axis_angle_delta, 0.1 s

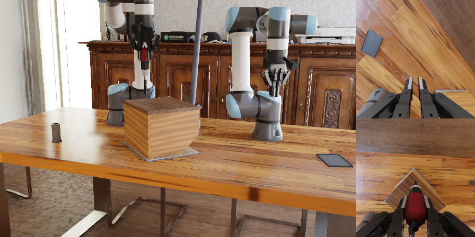R 563 -12 424, 2 1 -100, 5 -100 -1, 30. L 482 480 301, 0 0 -100, 75 -67 0, 10. Camera 1868 603 491, -92 -33 -22, -34 94 0

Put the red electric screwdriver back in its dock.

right position: -0.5 -5.2 0.3; rotation: -0.69 0.67 -0.27 0.3; gripper: 0.1
left position: 0.0 0.0 0.0
